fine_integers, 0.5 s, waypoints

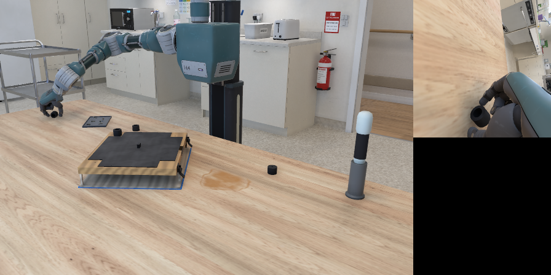R 436 -540 17, -33 -35 -88, 73 -69 0, 23, tips 15 20 124, 15 73 125, 6 44 74, -10 40 66, -21 39 59. Base. Camera 1149 1107 472, -67 -66 -32, -70 71 -1
43636,-54009,1694,26298,11360,-6744,2345,1512,1999,12433,1513,7334,12542,640,4354,7371,-1026,4037,6579,-2136,3917,5943,0,0,0

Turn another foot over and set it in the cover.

43684,-53868,1644,24487,10569,-9907,2351,1504,1952,12434,1508,7318,12539,637,4355,7303,-1029,4044,6515,-2113,3914,5919,-1,1,2
